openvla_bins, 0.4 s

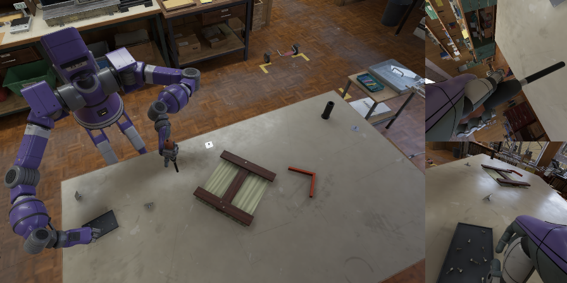R -529 408 1082, 0 42 91, 98 -17 8, 5, tips 18 33 106, 18 61 108, 7 43 74, -10 40 66. L -120 64 980, 84 54 -5, 51 -75 42, 0, tips 66 -96 78, 21 -30 73, 5 -26 65, -11 -25 60. Base. Camera 1119, -5 -61 -79

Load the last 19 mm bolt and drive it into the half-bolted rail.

125 126 152 127 123 122 0 128 132 127 128 124 127 128 128 125 128 128 125 128 128 128 128 128 128 0 128 128 128 128 128 128 128 128 128 128 128 128 128 128 128
